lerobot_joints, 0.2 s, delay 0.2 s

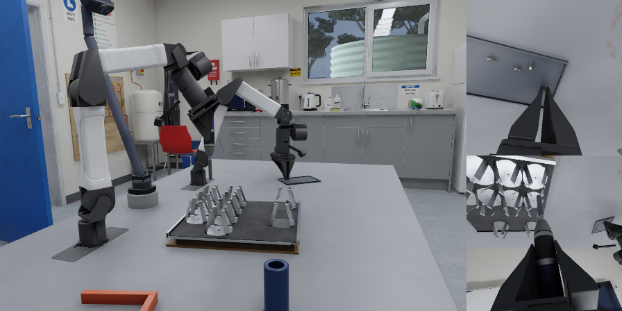R joints 61 0 82 70 107 29, 249 -21 233, 48 26 -84, -47 88 0, 33. L joints -24 21 102 58 92 104, 401 413 21, -4 3 -100, -79 -62 1, 6. Camera 672 -941 344, -34 93 -16, 94 34 -3
{"right_j1.pos": 61.1, "right_j2.pos": -0.2, "right_j3.pos": 81.6, "right_j4.pos": 69.9, "right_j5.pos": 107.4, "right_j6.pos": 28.9, "right_grip.pos": 44, "left_j1.pos": -24.2, "left_j2.pos": 21.0, "left_j3.pos": 102.4, "left_j4.pos": 57.9, "left_j5.pos": 92.2, "left_j6.pos": 103.9, "left_grip.pos": 8}

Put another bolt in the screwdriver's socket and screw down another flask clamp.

{"right_j1.pos": 61.1, "right_j2.pos": -0.2, "right_j3.pos": 81.6, "right_j4.pos": 69.9, "right_j5.pos": 107.4, "right_j6.pos": 28.9, "right_grip.pos": 31, "left_j1.pos": -24.5, "left_j2.pos": 21.2, "left_j3.pos": 103.4, "left_j4.pos": 56.5, "left_j5.pos": 91.9, "left_j6.pos": 107.9, "left_grip.pos": 7}
